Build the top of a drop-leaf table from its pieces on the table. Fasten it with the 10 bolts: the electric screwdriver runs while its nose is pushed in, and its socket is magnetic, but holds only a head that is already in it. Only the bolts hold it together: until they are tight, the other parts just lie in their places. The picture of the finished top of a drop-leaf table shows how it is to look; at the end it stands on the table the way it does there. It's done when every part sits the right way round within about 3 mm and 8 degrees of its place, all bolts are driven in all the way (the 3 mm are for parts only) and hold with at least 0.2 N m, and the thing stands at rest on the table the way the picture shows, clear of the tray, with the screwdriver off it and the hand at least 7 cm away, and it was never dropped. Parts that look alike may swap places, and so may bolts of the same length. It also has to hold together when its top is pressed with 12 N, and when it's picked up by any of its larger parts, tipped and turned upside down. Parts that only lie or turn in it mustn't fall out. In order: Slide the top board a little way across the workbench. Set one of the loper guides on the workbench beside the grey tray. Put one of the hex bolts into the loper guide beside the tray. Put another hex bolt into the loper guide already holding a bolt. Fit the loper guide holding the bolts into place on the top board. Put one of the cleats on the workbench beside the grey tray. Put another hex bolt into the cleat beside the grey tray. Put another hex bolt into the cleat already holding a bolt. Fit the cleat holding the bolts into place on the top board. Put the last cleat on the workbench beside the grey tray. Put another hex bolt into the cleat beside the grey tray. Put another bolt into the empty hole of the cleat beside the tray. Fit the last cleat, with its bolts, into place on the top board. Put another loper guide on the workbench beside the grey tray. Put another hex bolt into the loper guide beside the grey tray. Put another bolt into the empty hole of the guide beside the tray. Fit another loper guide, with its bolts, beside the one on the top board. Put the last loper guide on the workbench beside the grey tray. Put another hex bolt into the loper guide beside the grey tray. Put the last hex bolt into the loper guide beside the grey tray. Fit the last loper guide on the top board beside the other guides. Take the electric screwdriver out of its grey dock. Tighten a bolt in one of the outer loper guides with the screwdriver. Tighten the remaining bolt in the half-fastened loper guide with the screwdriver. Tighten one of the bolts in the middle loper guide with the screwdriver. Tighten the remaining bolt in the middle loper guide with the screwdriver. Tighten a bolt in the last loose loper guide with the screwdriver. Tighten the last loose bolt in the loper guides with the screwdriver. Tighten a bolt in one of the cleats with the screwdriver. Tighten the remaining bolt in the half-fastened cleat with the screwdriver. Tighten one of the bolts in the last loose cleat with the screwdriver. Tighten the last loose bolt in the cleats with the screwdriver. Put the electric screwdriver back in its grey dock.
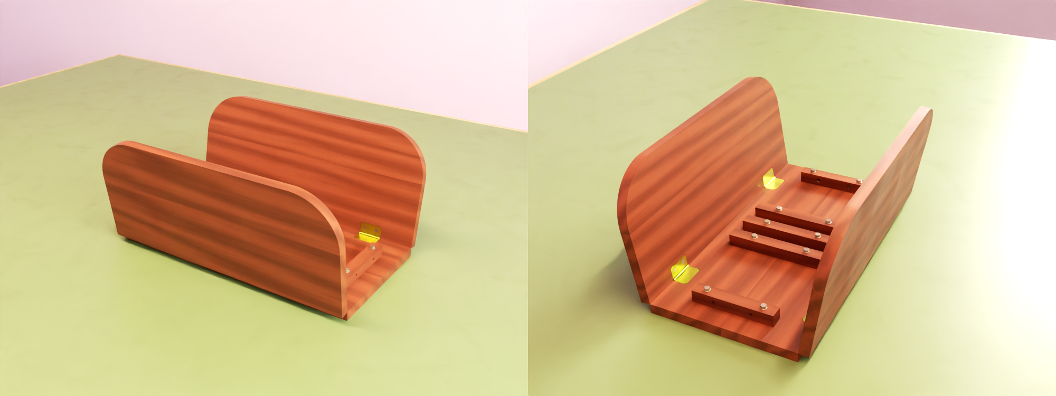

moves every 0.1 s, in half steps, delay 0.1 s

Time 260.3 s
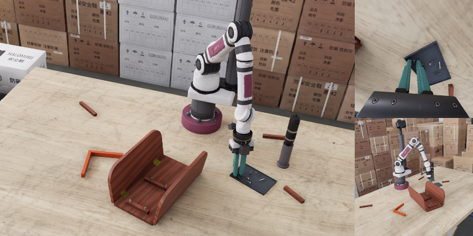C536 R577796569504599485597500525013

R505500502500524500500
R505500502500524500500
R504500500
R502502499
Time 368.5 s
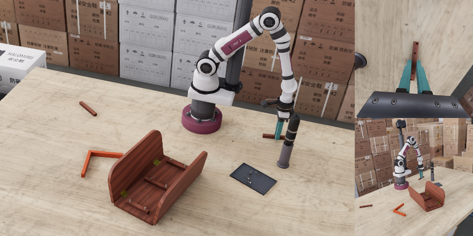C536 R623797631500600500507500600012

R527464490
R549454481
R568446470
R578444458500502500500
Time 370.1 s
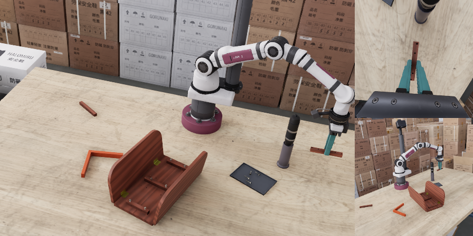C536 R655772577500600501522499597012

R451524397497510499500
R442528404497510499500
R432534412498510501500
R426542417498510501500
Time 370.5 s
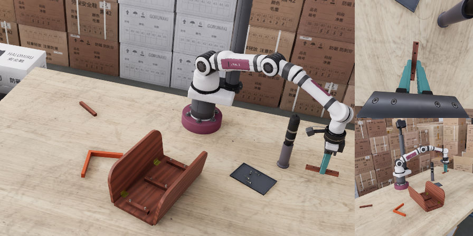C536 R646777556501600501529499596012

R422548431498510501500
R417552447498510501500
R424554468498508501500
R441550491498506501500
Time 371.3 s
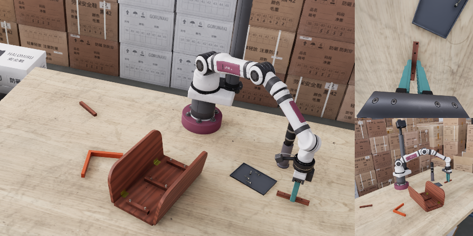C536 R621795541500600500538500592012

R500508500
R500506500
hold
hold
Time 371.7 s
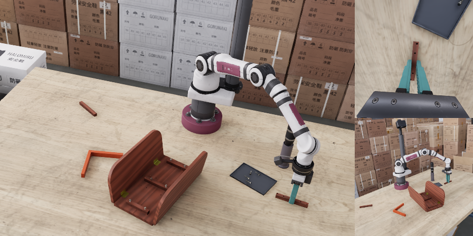C536 R621797541500600500538500592012

hold
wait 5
R500500500500500500532
hold
hold
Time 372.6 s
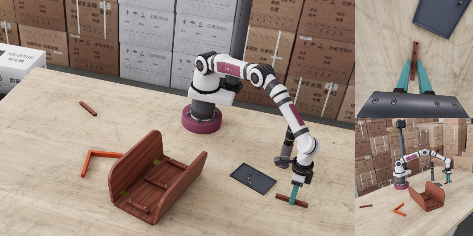C536 R621798541500600500538500592025

hold
R501500502
R502498508
R505496513
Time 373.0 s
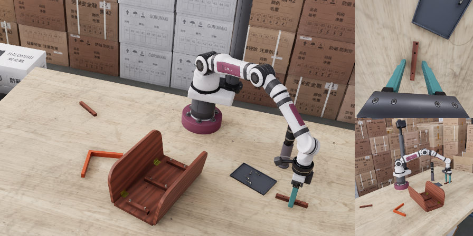C536 R622798541500600500538500592044

R505498513
R506500511
R503502510
R502500508
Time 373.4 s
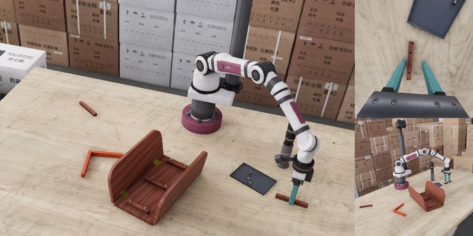C536 R622797544500600500538500592044

R504498507
R504494507
R504492507
R504490507
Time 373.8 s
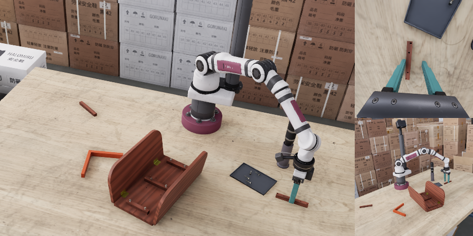C536 R623797545500600500538500592044

R503490510
R504492512
R504494512
R506496511
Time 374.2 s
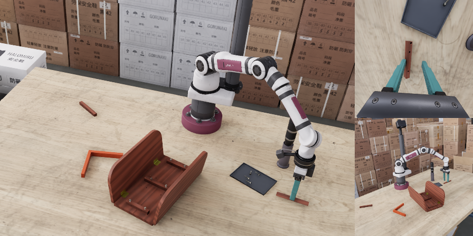C536 R624795547500600500538500592044

R503496510
R502496508
R500498500
R496500488
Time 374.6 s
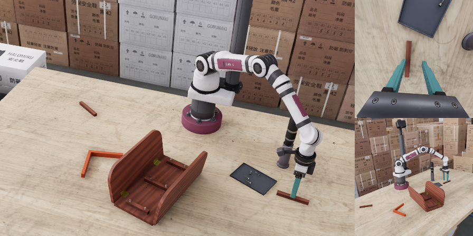C536 R624794549500600500538500592044

R495508487
R495514491
R499516498
R501514502
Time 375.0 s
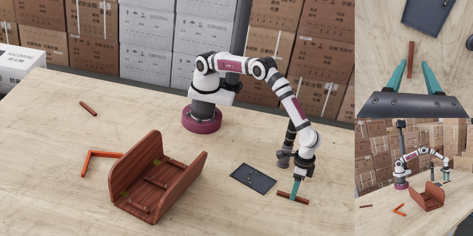C536 R624796547500600500538500592044

R504510507
R506504511
R506498511
R505494509
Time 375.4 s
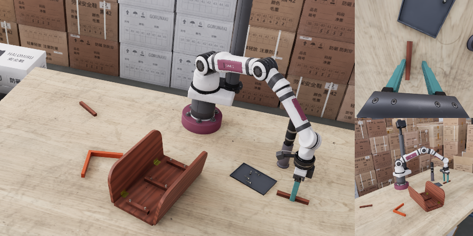C536 R624798549500600500538500592044

R505490509
R503488510
R503490510
R503492510
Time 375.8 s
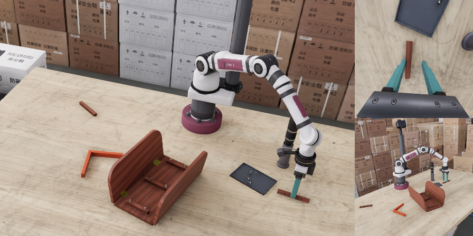C536 R625796550500600500538500592044

R506494511
R506496511
R504496512
R503496510
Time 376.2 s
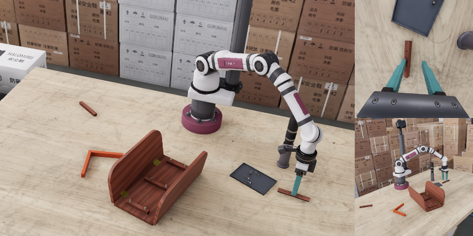C536 R626794553500600500538500592044

R498492501
R491486491
R486482487
R483482486
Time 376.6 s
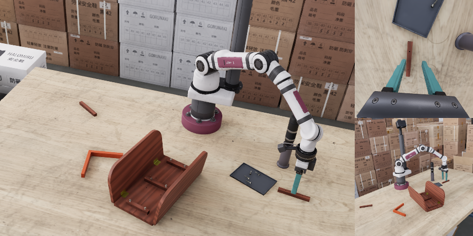C536 R625792552500600500538500592044

R487488489
R491492491
hold
hold
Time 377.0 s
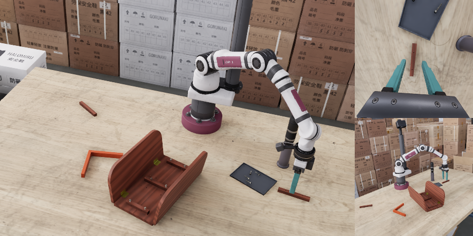C536 R623790550500600500538500592044

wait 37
R500498500500500500469
R496498502500494500500
R490500507502486499500
R481500515504474498500
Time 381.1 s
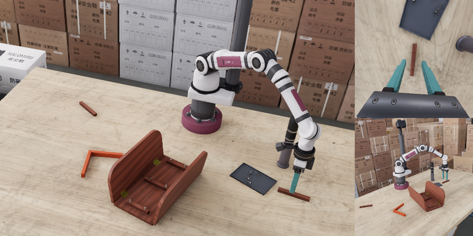C536 R623790550500600500537500593036

R471500522505460497500
R462500527507450496500
R461500530509444495500
R460500531509442495500
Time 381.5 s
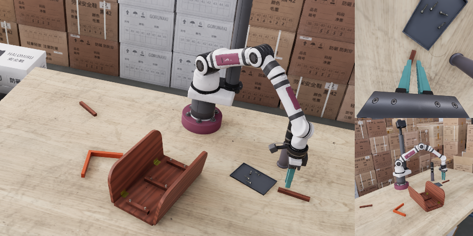C536 R617790555502600503512496599013

R460500531506442494500
R460498531506444494500
R460498531508444494500
R460500531507444492500
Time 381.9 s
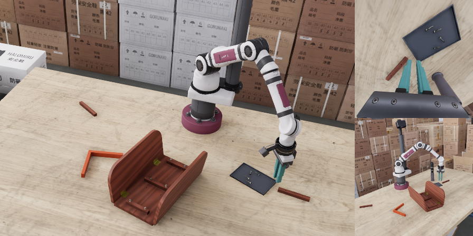C536 R608789561504600509471493595013

R461500530506444490500
R461500530506444490500
R460500531506446490500
R460500531506446490500
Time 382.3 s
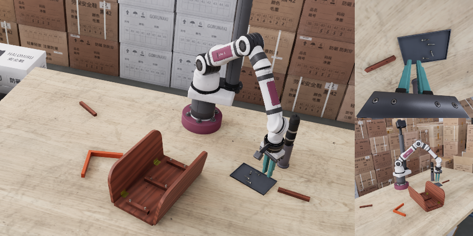C536 R600789567506599515435492576013

R461498528505446488500
R464498526503452489500
R470500521502462492500
R479500516503472494500
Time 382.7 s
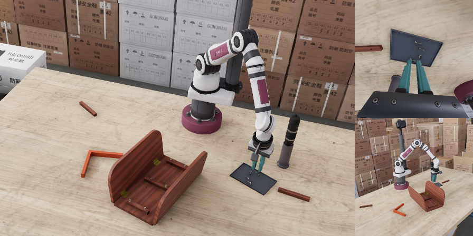C536 R591789573508598520412497547013

R488500511503482496500
R494500506501490497500
hold
hold
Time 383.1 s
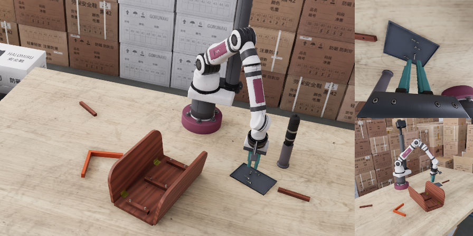C536 R588789575508597523406500533013

hold
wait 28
R500506500
R499516498500498500500
R498524496
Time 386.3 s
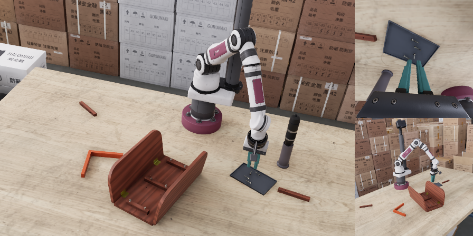C536 R588790575508597523406500533013

R498528496500498500500
R499526498
R499520498
R500514500
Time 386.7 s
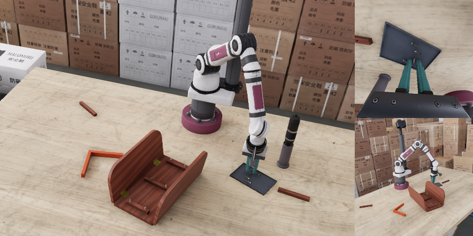C536 R588795575508597523405500531013

R500512500
R500508500
hold
hold
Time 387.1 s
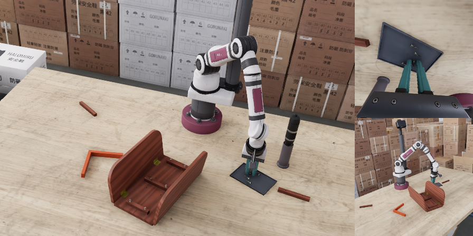C536 R588797575508597523405500531013

R500502500500500500487
hold
hold
hold
hold
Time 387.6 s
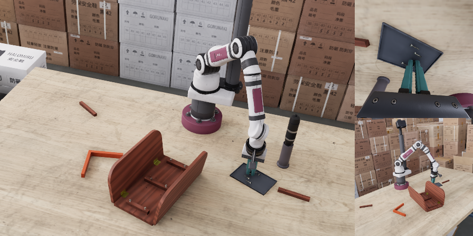C536 R587797575508597523405500531006

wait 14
R500498500
R503490496498500501500
R507476492494502506500
R514466483489504513500
R523460472479506520500
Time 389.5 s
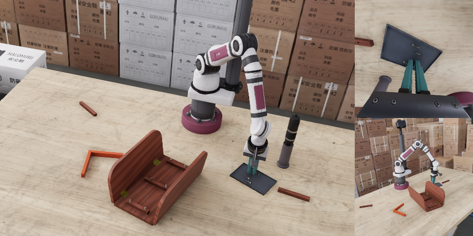C536 R588794574505598520405499532006

R533460460470508525500
R540460456465510528500
R543462457461512530500
R543464454460512531500
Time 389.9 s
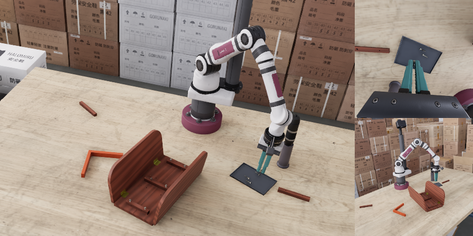C536 R595786566488599500409489539006

R545466453457512530500
R545468453453512530500
R548470454451512531500
R549472456448512530500
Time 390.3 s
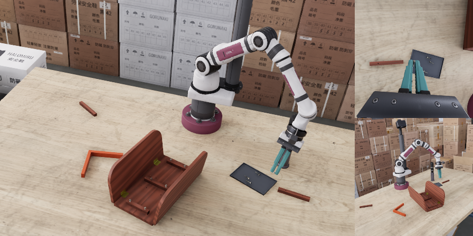C536 R605779556466590472416484552006

R548478458446510531500
R545486465445508529500
R539496472445508529500
R533510482449506527500
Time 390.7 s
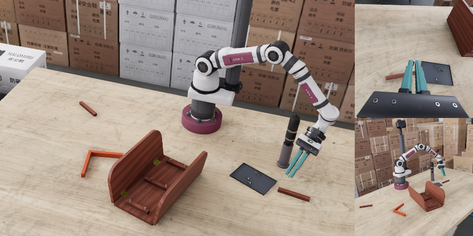C536 R614775548446565446423489563006

R522526495454504525500
R505546513464502517500
R491558525475502513500
R487550523
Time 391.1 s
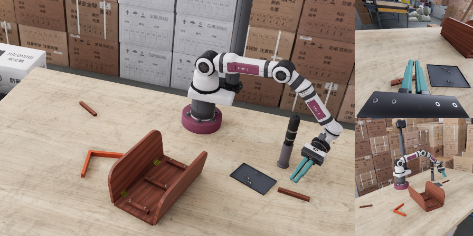C536 R618781548437538432426497568006

R490534515496500502500
R495520507
R499512503
hold
